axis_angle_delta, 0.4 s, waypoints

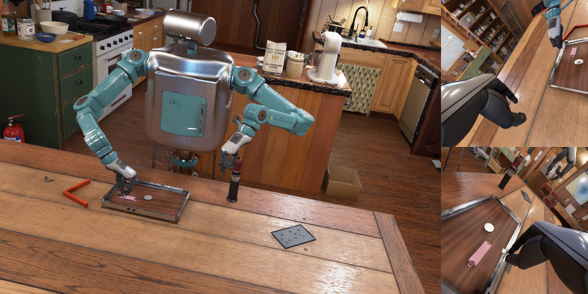R 508 -111 86, 1 -1 -100, 3 100 -1, 0, tips 15 38 125, 16 56 125, 7 45 64. L 471 256 244, 0 0 -100, -86 51 0, 15, tips 15 -26 125, 15 -68 125, 6 -43 74. Base. Camera 1668 347 911, -89 -9 -44, -16 98 12

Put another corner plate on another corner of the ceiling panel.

right position: 0.0 0.0 0.0; gripper: 0.0; thumb: 0.0 0.7 -0.2; index: 0.1 -0.7 -0.2; middle: 0.0 0.0 0.0
left position: 0.0 0.0 0.0; thumb: 0.0 -0.1 0.0; index: 0.0 0.1 0.0; middle: 0.0 0.0 0.0
base: 0.2 11.2 -0.1
